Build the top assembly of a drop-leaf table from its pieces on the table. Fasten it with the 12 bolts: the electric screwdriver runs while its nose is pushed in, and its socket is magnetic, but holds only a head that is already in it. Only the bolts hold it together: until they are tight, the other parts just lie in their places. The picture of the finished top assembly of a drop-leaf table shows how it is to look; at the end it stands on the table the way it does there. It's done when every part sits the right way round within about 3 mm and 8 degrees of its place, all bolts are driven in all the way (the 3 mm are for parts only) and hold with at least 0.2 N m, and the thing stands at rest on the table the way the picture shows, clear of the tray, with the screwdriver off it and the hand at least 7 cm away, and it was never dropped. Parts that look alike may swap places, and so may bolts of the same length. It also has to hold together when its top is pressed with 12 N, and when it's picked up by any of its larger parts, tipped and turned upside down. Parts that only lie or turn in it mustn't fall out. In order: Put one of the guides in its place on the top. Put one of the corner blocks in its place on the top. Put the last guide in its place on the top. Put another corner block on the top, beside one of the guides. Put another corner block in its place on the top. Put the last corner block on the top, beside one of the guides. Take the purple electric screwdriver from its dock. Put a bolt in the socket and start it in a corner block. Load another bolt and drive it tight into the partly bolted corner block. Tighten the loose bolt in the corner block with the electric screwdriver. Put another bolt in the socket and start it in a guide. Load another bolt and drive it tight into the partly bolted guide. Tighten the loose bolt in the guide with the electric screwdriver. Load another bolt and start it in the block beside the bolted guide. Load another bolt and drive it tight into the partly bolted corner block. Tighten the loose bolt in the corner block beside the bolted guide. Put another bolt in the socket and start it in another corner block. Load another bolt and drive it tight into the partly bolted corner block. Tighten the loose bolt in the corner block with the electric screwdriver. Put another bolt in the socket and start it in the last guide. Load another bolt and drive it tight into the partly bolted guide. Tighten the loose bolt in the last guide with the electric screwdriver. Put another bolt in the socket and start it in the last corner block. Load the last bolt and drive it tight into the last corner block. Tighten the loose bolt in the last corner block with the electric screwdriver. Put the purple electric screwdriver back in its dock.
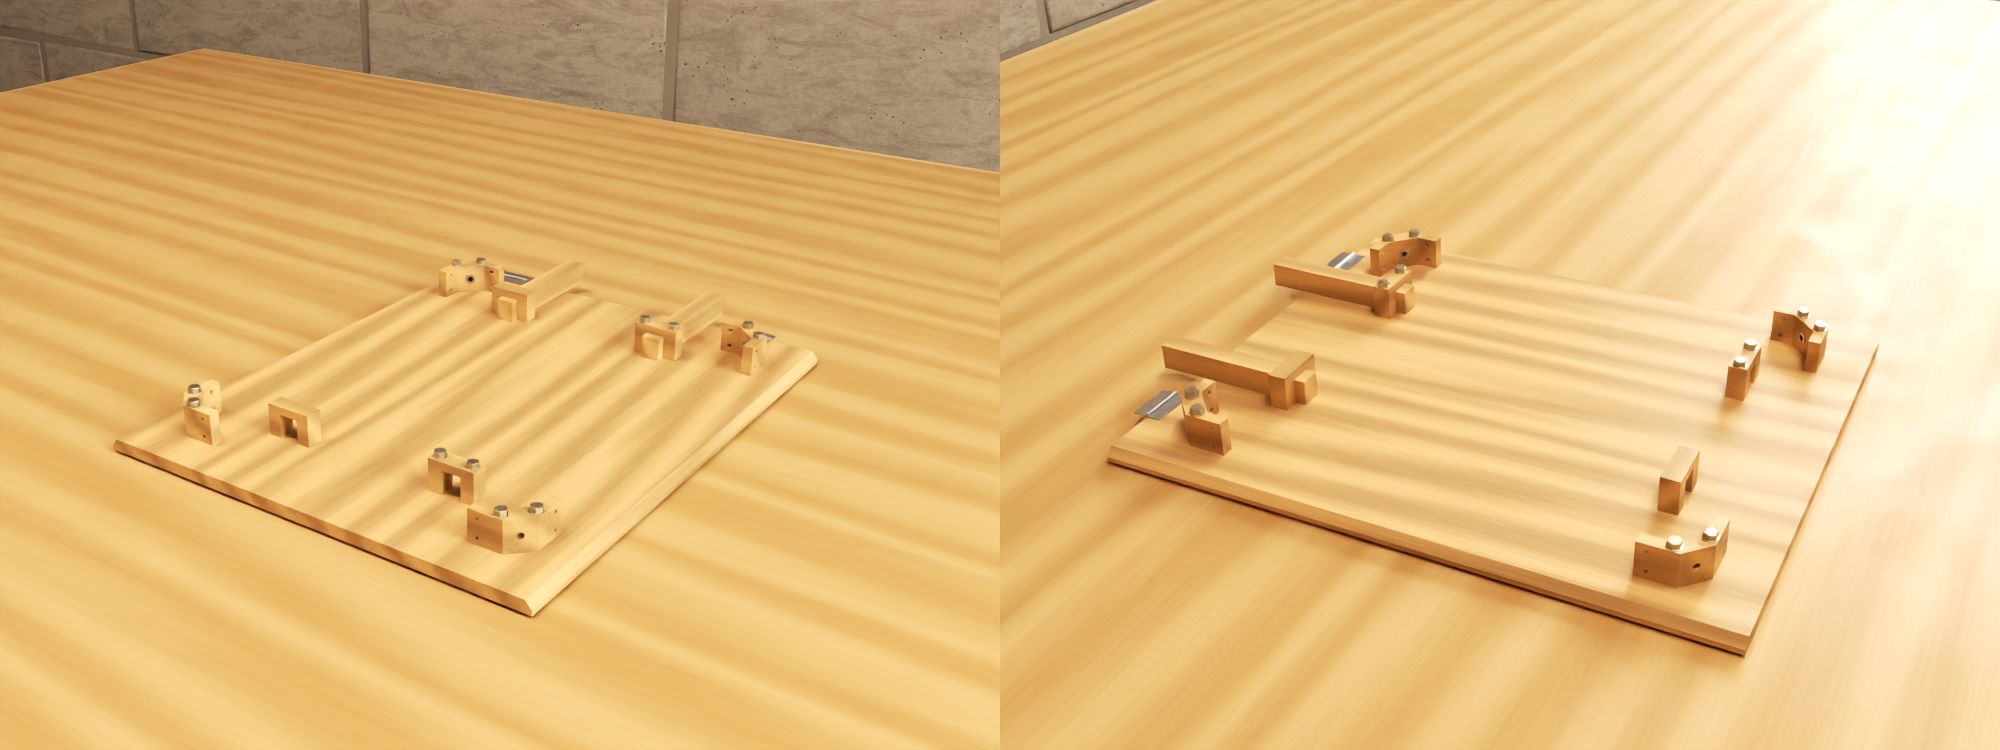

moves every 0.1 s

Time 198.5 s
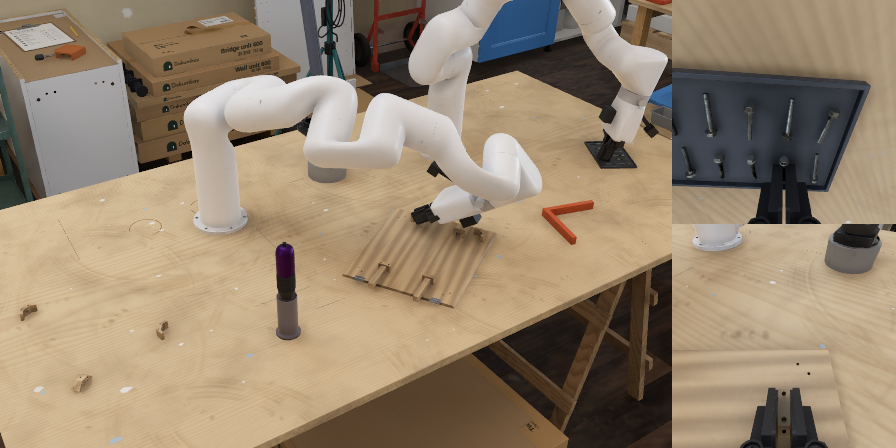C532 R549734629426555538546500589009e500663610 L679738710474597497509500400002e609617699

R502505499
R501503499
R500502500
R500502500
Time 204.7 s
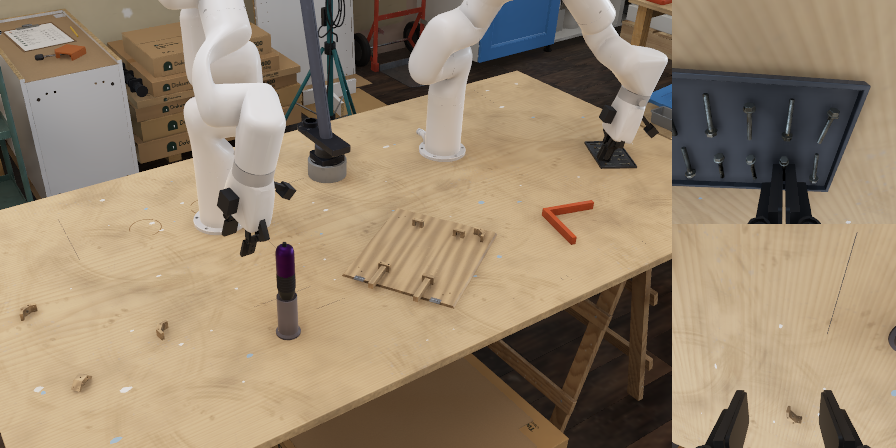C532 R452706563478597513558524422054e435602647 L679738710474597497509500400002e609617699

R459516471490524495500
R458518471491525494500
R461521471491524494500
R461525471492523494500
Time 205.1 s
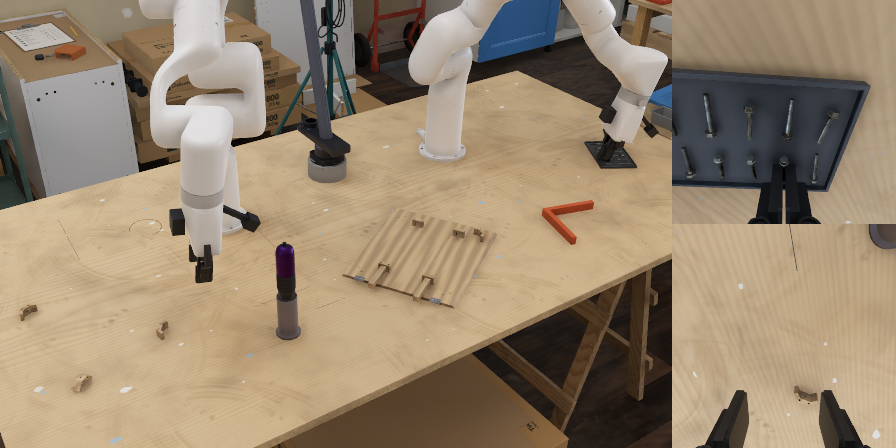C532 R435714551489599506528509404054e434602641 L679738710474597497509500400002e609617699

R462528473493522494500
R465527475494521494500
R472525479496518494500
R478524483497514495500
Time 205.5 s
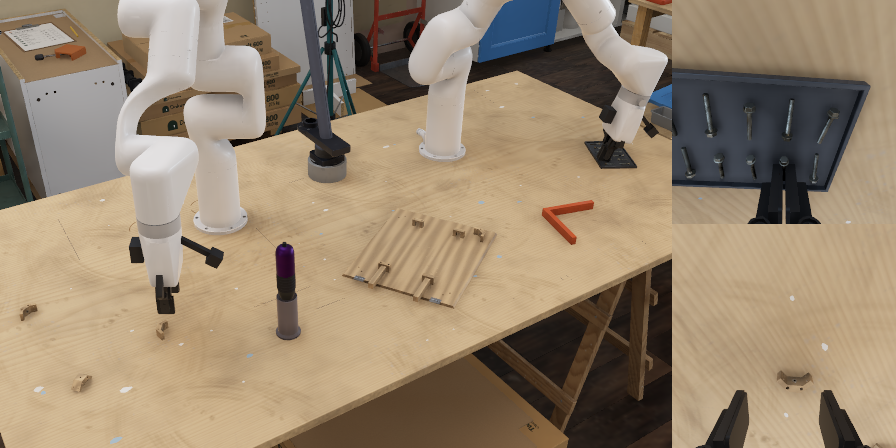C532 R421725542499600502500502400054e432603627 L679738710474597497509500400002e609617699

R488520489497508498500
R496516495
R500509498499500500500
hold
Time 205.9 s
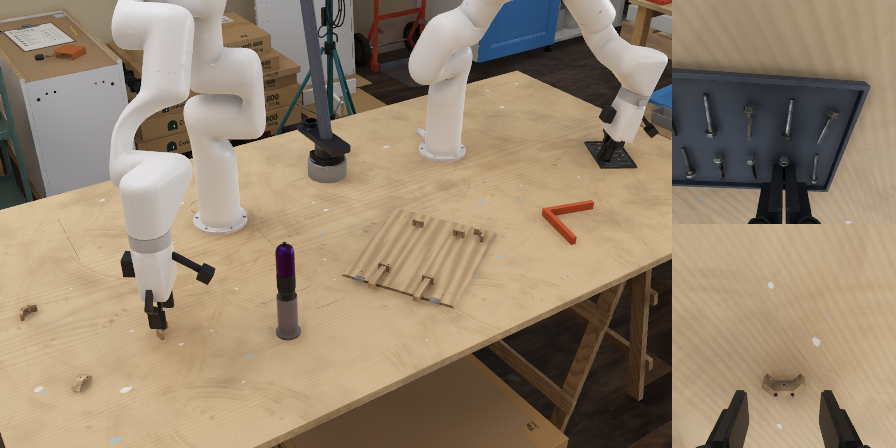C532 R418730540500600500495500400054e431604620 L679738710474597497509500400002e609617699

hold
hold
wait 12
R500503500
R500507500
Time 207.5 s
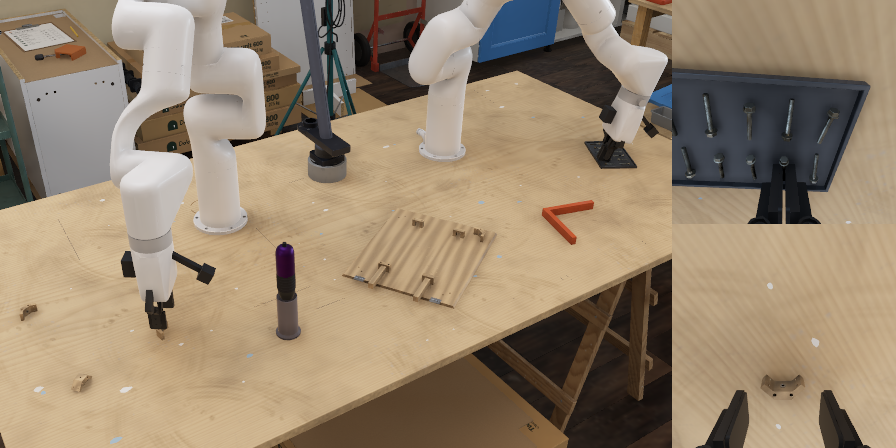C532 R419731540500600500496500400054e431604620 L679738710474597497509500400002e609617699

R500512501
R499514500
R499515500
R499512500
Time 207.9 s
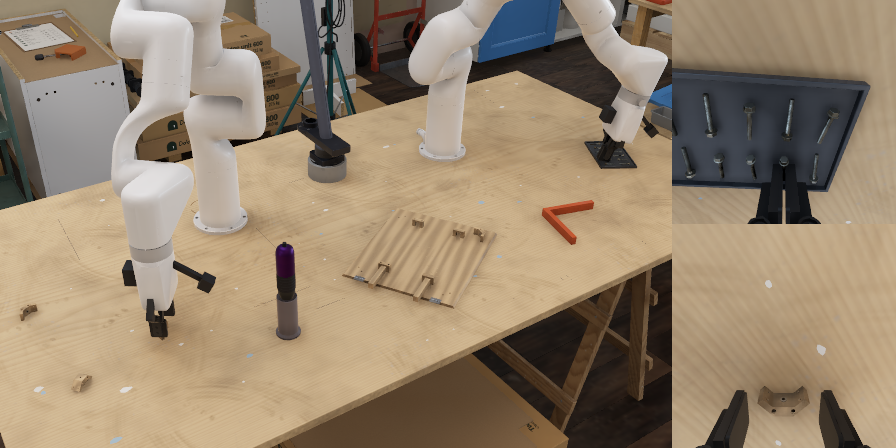C532 R418736540500600500496500400054e431606616 L679738710474597497509500400002e609617699

R500509500
R500507500
R500505500
hold
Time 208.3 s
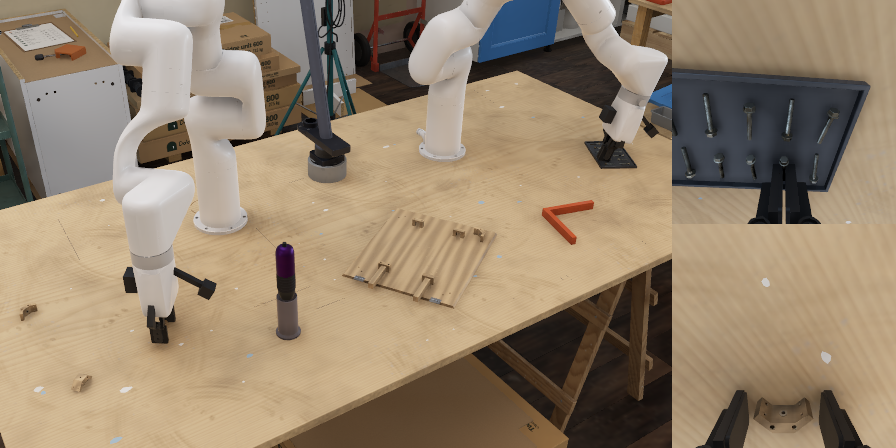C532 R418739540500600500496500400054e431607613 L679738710474597497509500400002e609617699

hold
R500500500500500500460
R500500500500500500460
R500500500500500500460
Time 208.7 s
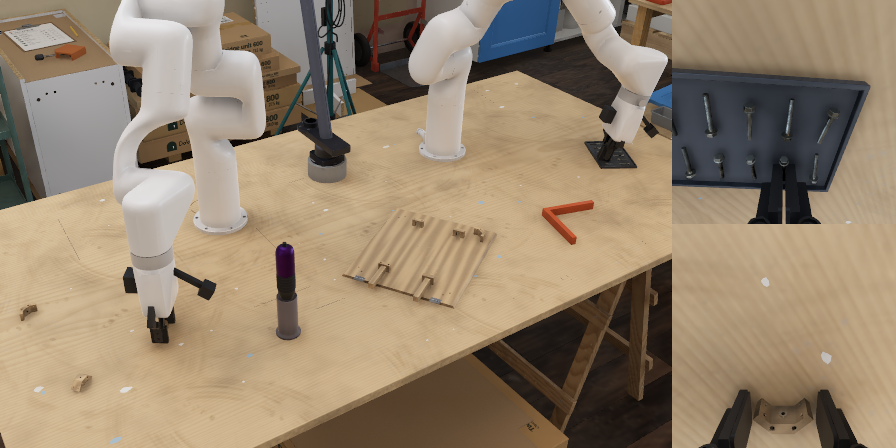C532 R418739540500600500496500400045e431607613 L679738710474597497509500400002e609617699

R500500500500500500460
R500500500500500500490
R500500500500500500490
R500500500500500500490
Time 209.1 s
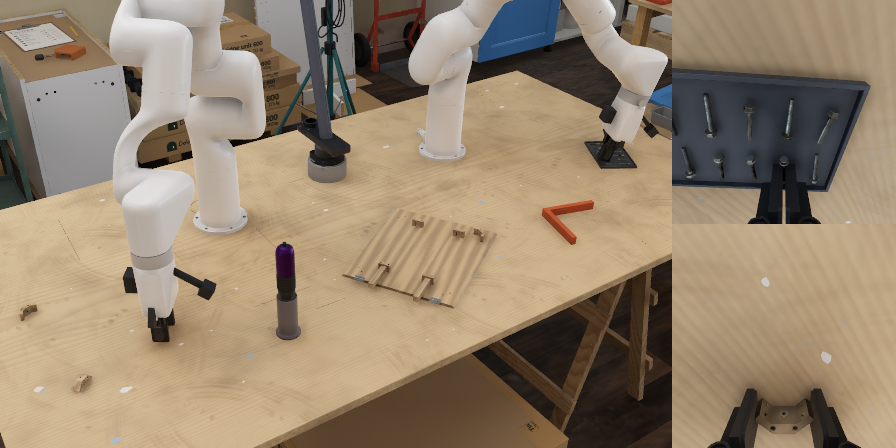C532 R418739540500600500496500400040e431607613 L679738710474597497509500400002e609617699

hold
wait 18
R500497500
R499491500
R501481501
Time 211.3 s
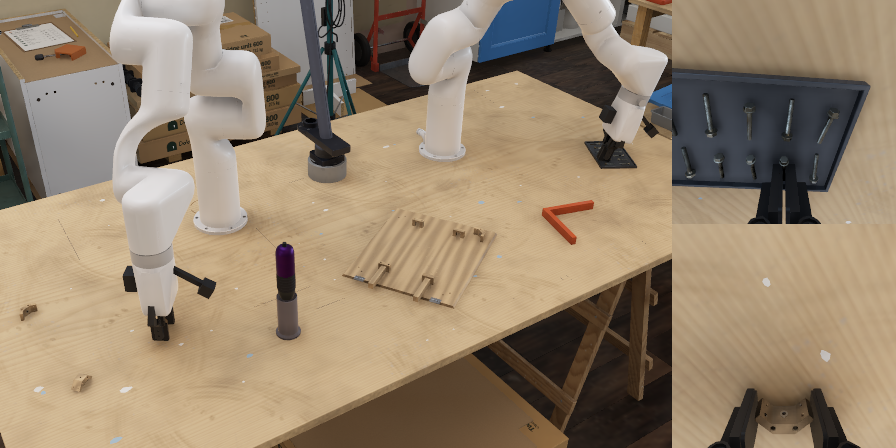C532 R418738540500600500496500400039e431606614 L679738710474597497509500400002e609617699

R506472504
R513465507501499500500
R520460511501498500500
R524458513501497500500
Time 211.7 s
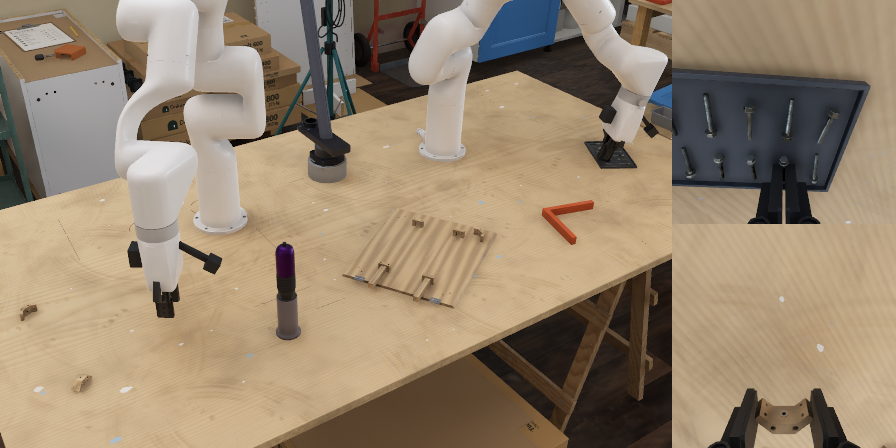C532 R423724542500600500497500400039e432603628 L679738710474597498509500400002e609617699

R527457515501497500500
R528456515501497500500
R529458514501496500500
R532461515501496500500
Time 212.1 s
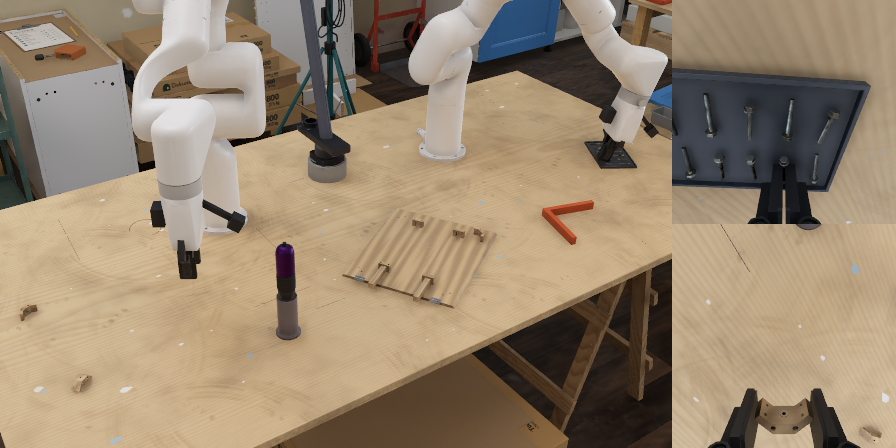C532 R434706548500600500501500400039e433602646 L679738710474597498509500400002e609617699

R535465517501496500500e502504531
R539472521501496500500
R543479523501495499500
R546485524501495499500
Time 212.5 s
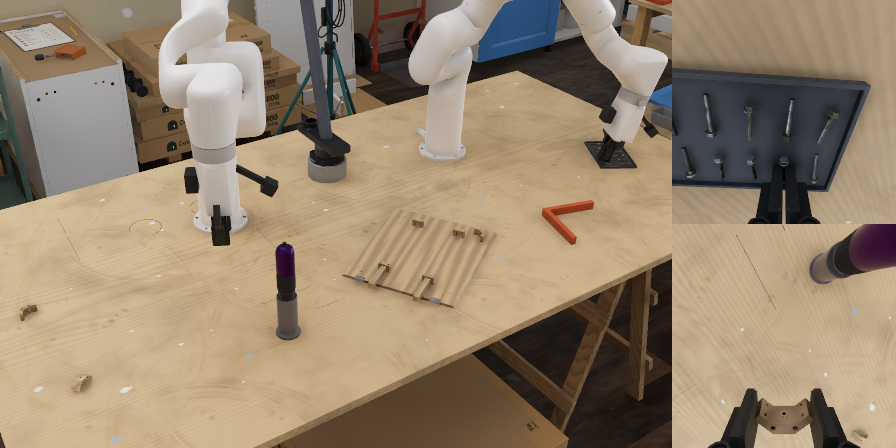C532 R450694556500600500508500400039e433604658 L679738710474597497509500400002e609617699

R546489524500495500500
R548494525500494500500
R548499524500494499500
R549504525501495499500
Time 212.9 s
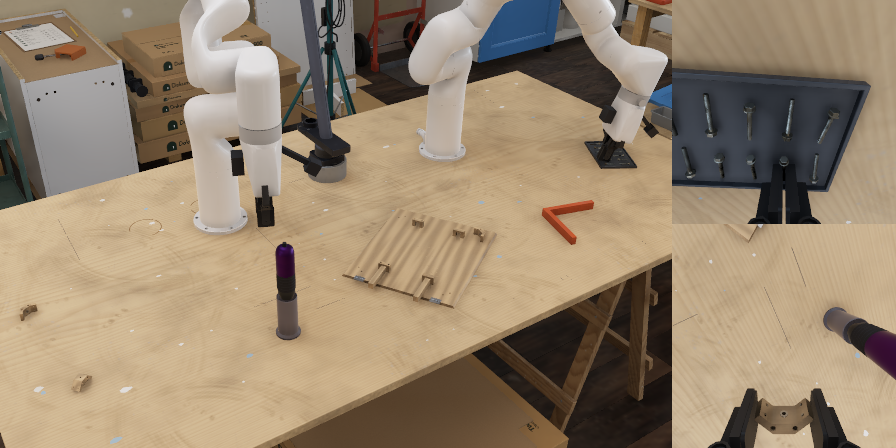C532 R470691566500600499515499401039e431605663 L679738710474597497509500400002e609617699

R548509525500495499500e502500499
R547514524500495499500
R544519523500495500500
R541524521500495500500
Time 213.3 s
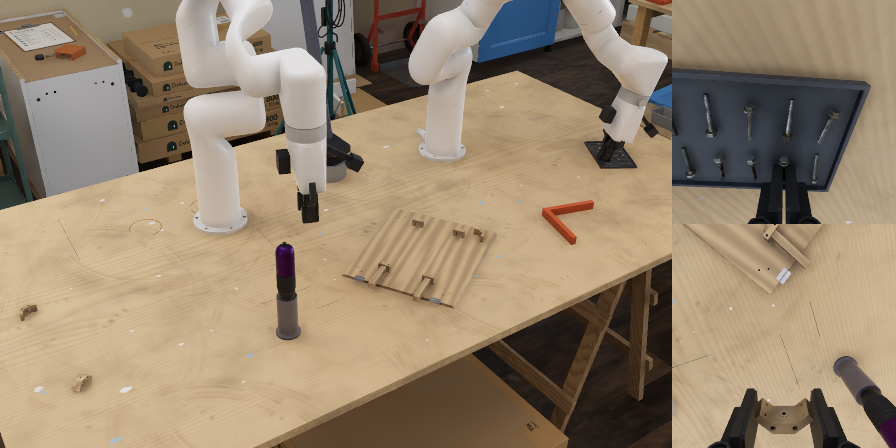C532 R489697576500600500522500402039e432605661 L679738710474597497509500400002e609617699

R538531520500496499500
R534536518500496499500
R530539517500496499500
R528541516500497499500
